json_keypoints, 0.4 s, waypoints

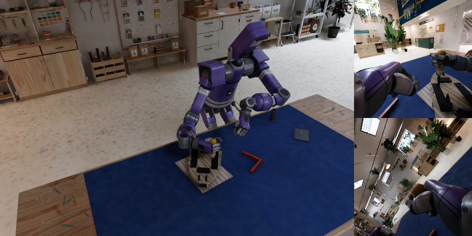R 501 -383 227, 19 98 3, 98 -19 4, 0, tips 36 63 103, 20 35 70, 6 34 70, -9 32 64. L 457 -267 189, 0 -54 -84, -94 29 -18, 0, tips 35 -65 102, 21 -42 64, 5 -40 64, -10 -38 58. Base. Camera 1392 -1050 1104, -77 34 -54, 44 90 -5
{"right": {"points": [477.9, -500.6, 223.4, 491.2, -381.0, 227.0, 510.8, -384.9, 227.7], "thumb": [35.8, 63.1, 102.8], "index": [19.6, 35.5, 70.0], "middle": [5.5, 34.4, 69.6], "ring": [-9.1, 31.7, 63.7]}, "left": {"points": [457.7, -201.8, 289.9, 448.0, -263.8, 187.0, 466.8, -269.6, 190.7], "thumb": [34.7, -64.6, 102.2], "index": [21.0, -42.3, 63.8], "middle": [5.2, -40.0, 63.9], "ring": [-10.3, -38.1, 58.3]}, "base": [0.0, 0.0, 0.000]}

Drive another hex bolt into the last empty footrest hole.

{"right": {"points": [478.6, -501.7, 215.5, 491.9, -382.1, 219.5, 511.5, -386.0, 220.3], "thumb": [34.2, 65.6, 101.4], "index": [20.9, 44.4, 57.0], "middle": [5.5, 44.8, 61.4], "ring": [-9.8, 40.5, 53.4]}, "left": {"points": [457.8, -202.0, 289.8, 448.2, -263.9, 187.0, 466.9, -269.7, 190.7], "thumb": [34.6, -65.3, 101.9], "index": [21.1, -42.1, 64.6], "middle": [5.3, -40.4, 64.0], "ring": [-10.4, -38.2, 59.1]}}
